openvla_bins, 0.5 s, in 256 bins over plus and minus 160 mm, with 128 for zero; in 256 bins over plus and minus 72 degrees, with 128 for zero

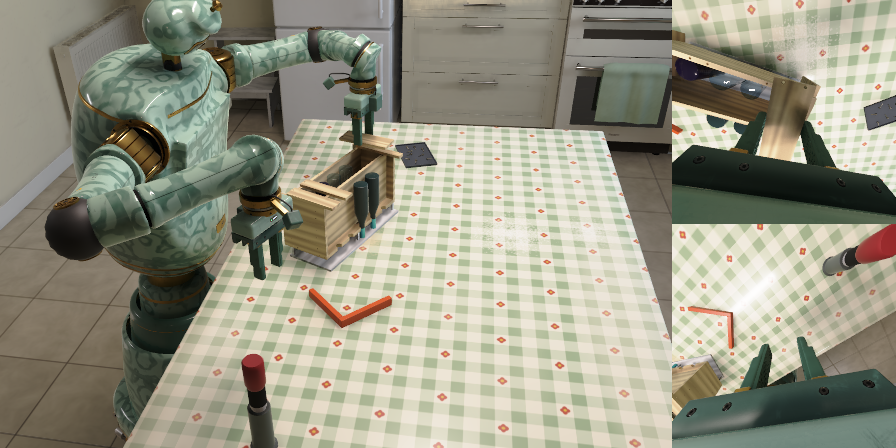R -120 73 1216, 4 84 54, -57 46 -68, 36. L 69 -220 1722, 4 84 54, 49 -49 73, 49. Base. Camera 1723, -4 -84 -54

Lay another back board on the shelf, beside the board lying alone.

128 128 128 128 128 128 84 130 155 122 128 134 132 106 128 128 128
